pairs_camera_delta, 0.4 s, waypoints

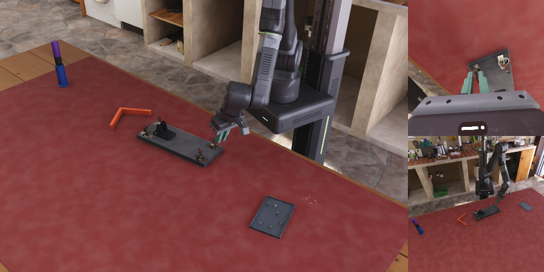R 58 7 1518, -19 60 77, -81 35 -47, 12. Base. Camera 971, 0 -81 -59

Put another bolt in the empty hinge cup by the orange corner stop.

position x=+12 y=+14 z=-20 rotation rx=-0.9 ry=-1.1 rz=-2.5 | base forward=+0 left=+0 turn_left=+0.0
